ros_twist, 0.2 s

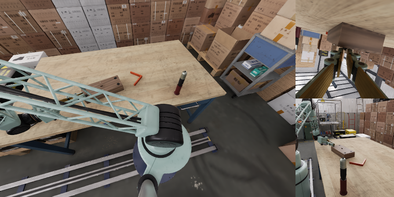R 659 29 82, -25 -96 -15, 97 -24 -8, 11. Base. Camera 17 148 668, 29 -49 -82, -86 -51 0

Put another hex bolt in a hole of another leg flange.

twist: {linear: {x: 0.000, y: 0.000, z: 0.012}, angular: {x: 0.00, y: 0.00, z: 0.00}}
gripper: {position: 0.011}
cmd_vel: {linear: {x: 0.000, y: 0.000}, angular: {z: 0.00}}
